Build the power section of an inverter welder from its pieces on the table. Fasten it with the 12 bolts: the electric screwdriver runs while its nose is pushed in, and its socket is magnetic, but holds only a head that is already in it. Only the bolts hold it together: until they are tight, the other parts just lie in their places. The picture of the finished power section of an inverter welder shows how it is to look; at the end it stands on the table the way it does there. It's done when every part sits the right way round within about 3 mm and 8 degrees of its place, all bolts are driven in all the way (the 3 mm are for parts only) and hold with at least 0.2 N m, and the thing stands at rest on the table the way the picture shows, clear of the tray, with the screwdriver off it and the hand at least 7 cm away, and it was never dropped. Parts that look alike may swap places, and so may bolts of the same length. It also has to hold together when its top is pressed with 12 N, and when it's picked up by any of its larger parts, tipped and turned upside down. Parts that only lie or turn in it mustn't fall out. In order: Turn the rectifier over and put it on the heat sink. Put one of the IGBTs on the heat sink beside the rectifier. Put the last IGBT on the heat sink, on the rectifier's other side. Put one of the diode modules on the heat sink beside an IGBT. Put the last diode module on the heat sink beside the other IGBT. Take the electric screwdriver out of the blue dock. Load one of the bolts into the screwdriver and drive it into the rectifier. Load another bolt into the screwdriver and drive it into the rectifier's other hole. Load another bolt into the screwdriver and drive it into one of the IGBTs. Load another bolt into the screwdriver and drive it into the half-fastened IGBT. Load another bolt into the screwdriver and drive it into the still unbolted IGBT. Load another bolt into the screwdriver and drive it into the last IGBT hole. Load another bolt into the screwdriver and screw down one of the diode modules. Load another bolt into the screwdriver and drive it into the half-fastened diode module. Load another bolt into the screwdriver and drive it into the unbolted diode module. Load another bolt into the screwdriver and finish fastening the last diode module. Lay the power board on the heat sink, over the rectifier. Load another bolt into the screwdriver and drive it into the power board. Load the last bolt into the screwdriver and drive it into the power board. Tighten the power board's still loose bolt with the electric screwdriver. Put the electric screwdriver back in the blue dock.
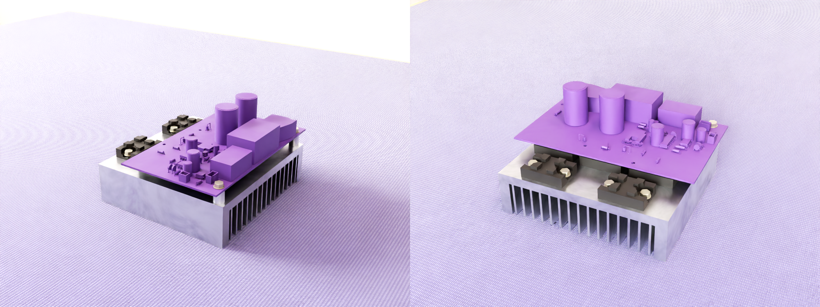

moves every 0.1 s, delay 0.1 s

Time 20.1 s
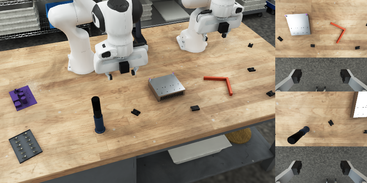C543 R485657441500600500595500531080e429565539 L583645491500600500595500530080e583564607

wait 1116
L500502499500500500495
L499506498
L498514495500500500486
L496522491500501500500
L494531487500501500492
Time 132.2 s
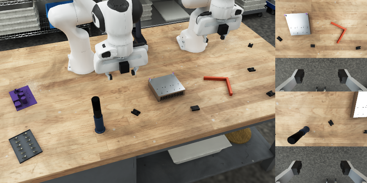C543 R485657441500600500595500531080e429565539 L583647489500600500595500530066e583564605

L493539484500501500500
L492545483500501500500
L492548483499502500500
L492548483499502500500
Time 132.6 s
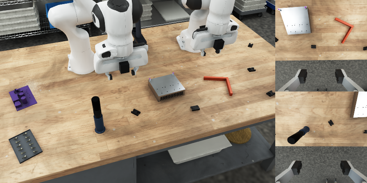C543 R485657441500600500595500531080e429565539 L580663483500600501596500529058e588565593

L491548484
L491548484499501500503
L491548484499502500500
L492549484
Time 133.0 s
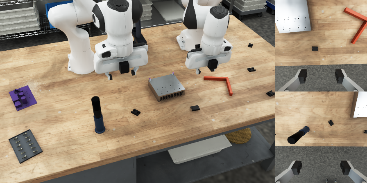C543 R485657441500600500595500531080e429565539 L576685476500600500596500527058e595571571

L491549483499502500496
L492548484
L492544486
L494538489499501500500
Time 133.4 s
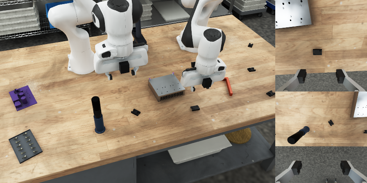C543 R485657441500600500595500531080e429565539 L573705469500600501597499525056e598582555

L496530492
L497521495
L499512496
L499506498
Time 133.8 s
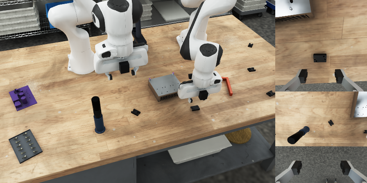C543 R485657441500600500595500531080e429565539 L571716466500600501597500524056e598588548

L501502499
hold
hold
hold
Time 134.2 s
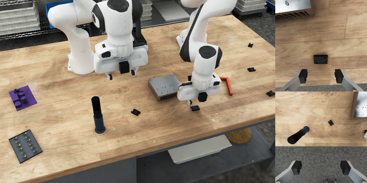C543 R485657441500600500595500531080e429565539 L571717466500600500597500524056e598588547

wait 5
L500500500500500501503
L500502500
L500505500500500500496
L500510500
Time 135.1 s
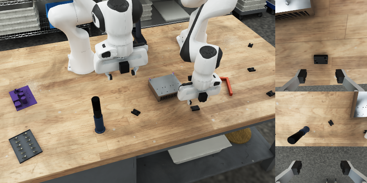C543 R485657441500600500595500531080e429565539 L571718466500600500597500524059e598589547

L500514499500500500490
L500516499
L499516500
L499514500
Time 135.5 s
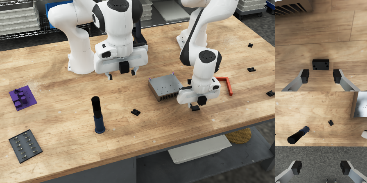C543 R485657441500600500595500531080e429565539 L571724465500600500597500524049e598592544

L499511501
L499506500
L499503500
L500502500
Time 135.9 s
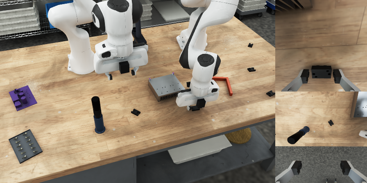C543 R485657441500600500595500531080e429565539 L570727465500600500597500524049e597594542

hold
hold
L500500500500500500460
L500500500500500500460
L500500500500500500460
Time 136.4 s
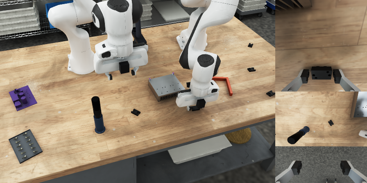C543 R485657441500600500595500531080e429565539 L570728465500600500597500524042e597595542

L500500500500500500463
hold
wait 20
R501500500500499499494 L500499499
R503501501500497498500 L500496499
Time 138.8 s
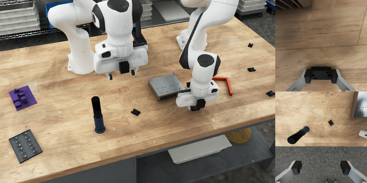C543 R485657441500600500595500531079e429565539 L571728465500600500597500524038e597595542

R505502502501494496482 L500492500
R509504505501489493500 L500487500500498500500
R513505507501484489486 L499483500500495500500
R518507510501480485500 L498480499500489501500
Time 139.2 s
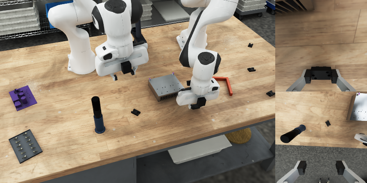C543 R488658443508600502590492542054e429565539 L570724465500600500597500526038e597593543

R520507511500477482496 L497482501500483501500
R521508512499475481500 L496484502500476501500
R522508512498475480500 L495487503500472501500
R523508512496475480500 L494488502501469502500
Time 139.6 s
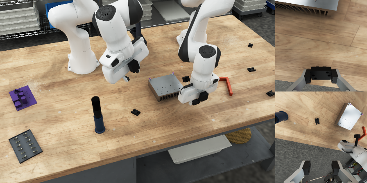C543 R498662448534594509562470573043e429565539 L569716466498600499582502557038e594587549

R523508512495476479500 L494488502501467502500
R523507511493477478500 L494488502501467503500
R522508511492478477500 L493488502501467504500e498493508
R523508512490479477500 L494488502501467506500
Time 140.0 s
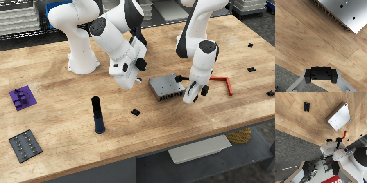C543 R507665453557581517522465591043e431566536 L566711467494600498545504589038e592584552

R523508512489480477500 L493487502501467507500
R523507512487482476500 L493487501502468508500
R522507511486483476500 L492487502503468510500
R522507512485484476500 L492486502503469512500
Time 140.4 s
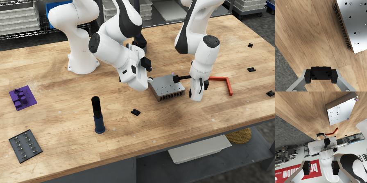C543 R516668457573564522490479597043e433567533 L563706467485599496504505600038e591581555

R521507512485485475500 L492485502503470513500
R521507512484487475500 L492484502505471515500
R521507511483489474500 L491484503506472518500
R521507512482490474500 L490484502506473521500
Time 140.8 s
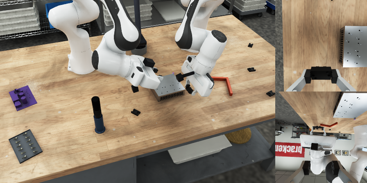C543 R526671463588538527466515593043e438570525 L560699469466593490455493589038e593578560

R520507511482492474500 L489483503506475523500
R520506511482494475500 L489482502506479525500
R519506510484495477500 L490481501506482527500
R516505509486496480500 L490480501505485529500
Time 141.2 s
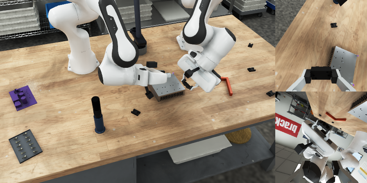C543 R534674467595513529468550581043e443575516 L555692470440578482436466569038e598576563

R512503506490498484500 L489479502504488531500
R507502504493499489500 L488479503503491532500
R504501502496499494500 L489479502501494533500
L490479502498496534500
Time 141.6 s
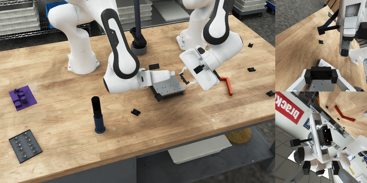C543 R538675469595501530476564573043e445578511 L550683471415546474448437558038e603575565

L492480502496497532500e526511491
L494484501496499528500
L495488500496500522500
L496492501497500515500
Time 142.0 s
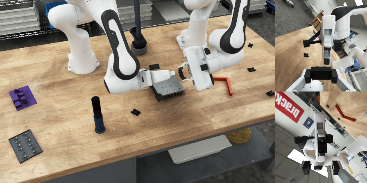C543 R538675469595500531476564573043e445579511 L547676471405509470474424560038e613580561

L498495501498500509500
L499498501
hold
L500500500499500501500
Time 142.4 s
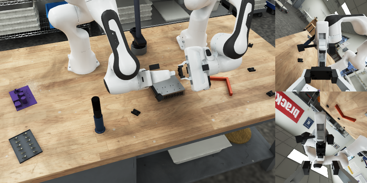C543 R538675469595500531476564573043e445579511 L547675471405501470480423561038e615582559

hold
hold
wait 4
L500500500500499500500
hold
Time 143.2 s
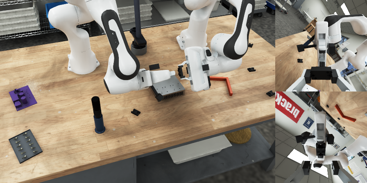C543 R538675469595500531476564573043e445579511 L547675471405500470480424562038e615582559

R500500500500500500503
R502501500
R504501501500500500495
R508501502
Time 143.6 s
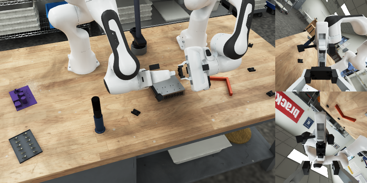C543 R538675469595500531476564573046e446579510 L547675471405500469480424561038e615582559

R511501503500501500490
R514501504
R515501504
R514501504
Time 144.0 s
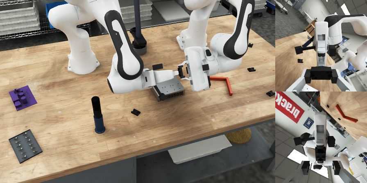C543 R542675470595500530477564573046e447579510 L547675471405500469480424561038e615582559

R511501503
R507500502
R504500501
R503500500
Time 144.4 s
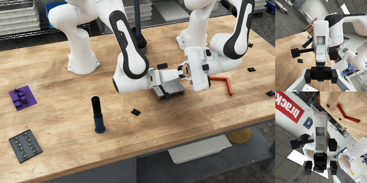C543 R547676472595500530477564573036e449580510 L547675471405500469480424561038e615582559

R501500500
hold
R500500500499500500464
hold
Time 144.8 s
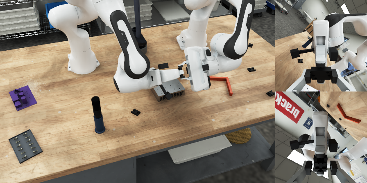C543 R548676472595500530477564573036e449580510 L547675471405500469480424561038e615582559

R500500500
hold
L500500500
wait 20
L500500500500500500514
hold
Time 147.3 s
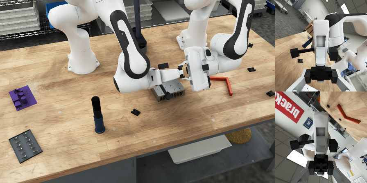C543 R548676472595501530477565573024e449580510 L547675471405500469480424561038e615582559

hold
hold
hold
R498500499 L503500501
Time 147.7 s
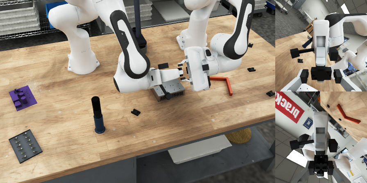C543 R548676472595501530477565573024e449580510 L547675471405500469480424561052e615582559

R495500498 L506500503
R492500498500501501500 L512500505500500499500
R490502499500500503500 L517500506500501498500
R489505500499500508500 L525500509501501494500
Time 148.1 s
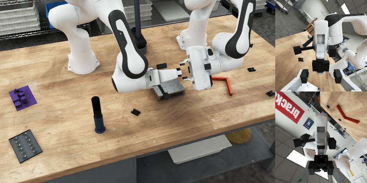C543 R546676471596502529477565573024e449580510 L550675473405501469479424561052e615581560

R490508502498500513500 L529501512501500489500
R494510508497501520500 L532501514501501483500
R497515512497501526500 L534503515502502478500
R499517515497502531500 L536503515502503472500
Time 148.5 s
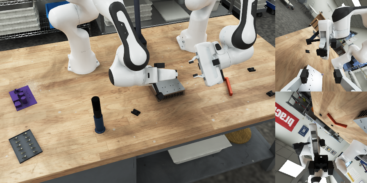C543 R542680473593523529463559571024e447576515 L562676478406519470467428560052e612575568

R499519516496504534500 L538503516501504468500
R499519517496505535500 L540502516500505467500
R499519517496506534500 L542503517501506467500
R499519517496507531500 L541503518501508468500
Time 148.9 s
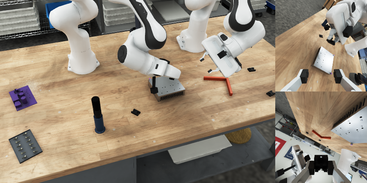C543 R540689480570568522441536573024e449572527 L581677486425561476440450562052e598567584

R500518517496508529500 L540502518500509470500
R499518516497509527500e516502515 L539502518500510473500
R500518517497510525500 L538502517500511475500
R500519518496512523500e520504520 L538502517501513476500
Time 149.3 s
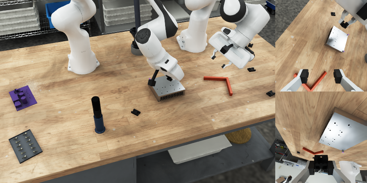C543 R540696487540591513441515579024e454573532 L597678493451586485434475571052e590565592

R499521518496513523500e523507524 L540501518501515476500
R498522519496514522500 L543502518501516476500
R498523517496514520500 L544503519501518477500
R499523516496512516500 L543504519502519479500
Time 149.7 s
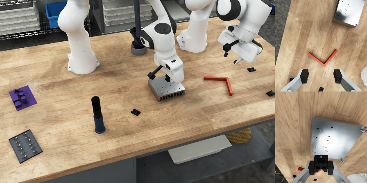C543 R539705494512599503456503590024e464576540 L615679501479597493448494585052e587564596

R499520512498509511500 L538506517502517483500
R499516507499506507500 L531508513502515486500
R499511502 L523510510502511490500
R500508501500501501500e507505504 L515510507502507494500
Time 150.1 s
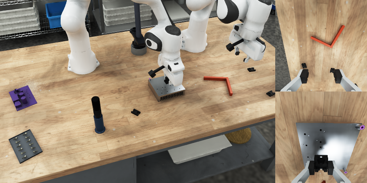C543 R539712497500600500464500593024e470580543 L628682507497600499467500594052e588564595

L507508503501503497500
L502506501
L500503500500501499500
L500501500
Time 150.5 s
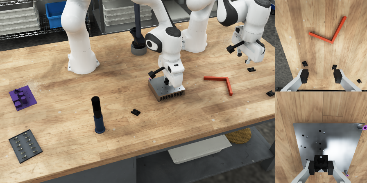C543 R539713497500600500465500594024e471581544 L630684508500600499470500595052e589565594

hold
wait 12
R499502500
R499503499499500501500
R499506498
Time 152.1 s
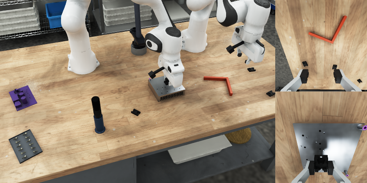C543 R539713497500600500465500594024e471581544 L630684508500600499470501595052e589565594

R500507498
R499508499
R500507499
R500506499
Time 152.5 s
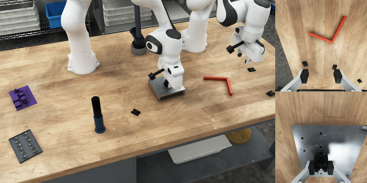C543 R539716497499600499465500594024e473583544 L630684508500600499470501595052e589565594

R500505500
R500503500
R500502500
R500502500
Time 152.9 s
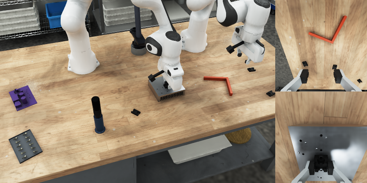C543 R539718496499600499465501594024e474584544 L630684508500600499470501595052e589565594

R500503500
hold
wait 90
R499502500500500500514
R499502500500500500507
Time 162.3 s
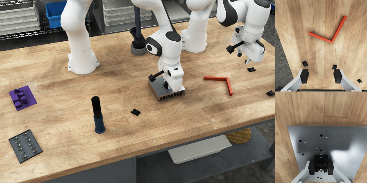C543 R539718496500600499465500594024e474584543 L630684508500600499470501595052e589565594

hold
hold
hold
R500498500
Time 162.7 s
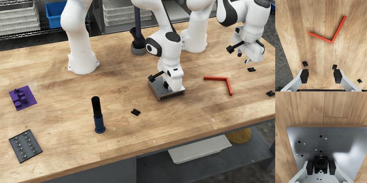C543 R539719497499600500465500594031e475584543 L630684508500600499470501595052e589565594

R501496500
R500492500
R499488499500501500500
R496484497500503500500
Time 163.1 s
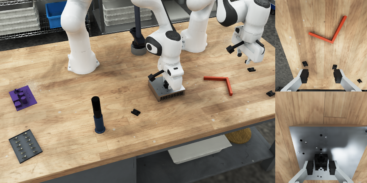C543 R538716496500600499465500594031e473582544 L630684508500600499470501595052e589565594

R492484494500505500503
R486485487500509500500
R480489482500513501506
R475492477500517500500
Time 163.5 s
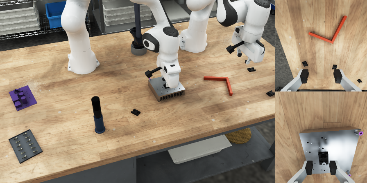C543 R533710492499600499477501597039e467578543 L630684508500600499470501595052e589565594

R472495474500519500503
R468498471500521500500e493496495
R466500470500522500500
R466502470500523500500
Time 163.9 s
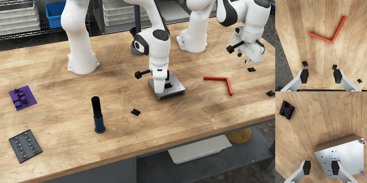C543 R520708480500600500507500600042e464576540 L630684508500600499470501595052e589565594

R466503470500523500500
R467506470500522500500
R467508470500522500500
R471511474500520500500
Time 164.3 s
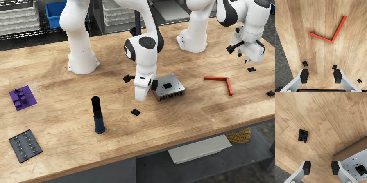C543 R506711467500600500539500592042e463577535 L630684508500600499470501595052e589565594

R477513479500516500500
R483514485500511501500e512510493
R488513489500508501500
R494510494499504500500
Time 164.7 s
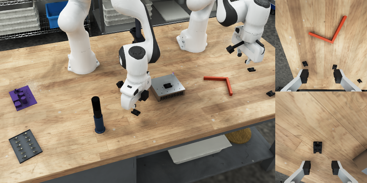C543 R499716460500600501556500583042e467581532 L630684508500600499470501595052e589565594

R497507497
hold
R500501500500500500500
hold
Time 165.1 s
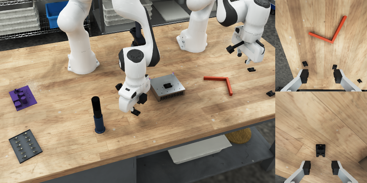C543 R498718460500600500557500582042e468582531 L630684508500600499470501595052e589565594

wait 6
R500502500
R499504500500500500496
R499508500
R500512499500500500494
